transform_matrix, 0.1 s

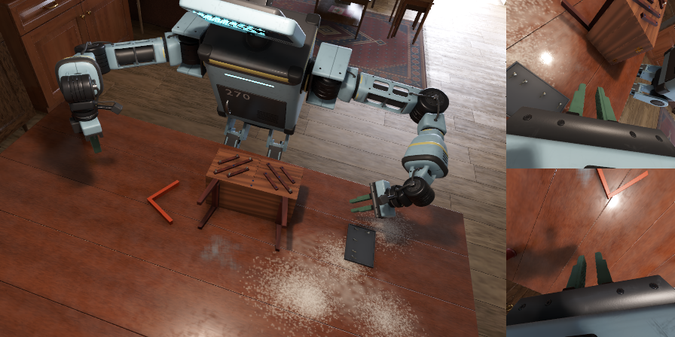R 524 -365 237, 0 0 -100, 67 74 -1, 18. L 351 448 115, -4 -69 -72, -83 -37 41, 20. Base. Camera 1159 257 1019, -67 -14 -73, -30 95 9
right matrix: -0.739 0.673 -0.003 0.524 0.673 0.739 -0.005 -0.365 -0.001 -0.005 -1.000 0.237; gripper: 0.018
left matrix: 0.550 -0.834 -0.042 0.351 -0.617 -0.371 -0.694 0.448 0.563 0.407 -0.719 0.115; gripper: 0.020
base: 0.000 0.000 0.000

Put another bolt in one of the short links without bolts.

right matrix: -0.739 0.673 -0.003 0.524 0.673 0.739 -0.005 -0.366 -0.001 -0.006 -1.000 0.236
left matrix: 0.325 -0.946 0.004 0.354 -0.653 -0.227 -0.723 0.489 0.684 0.232 -0.691 0.086
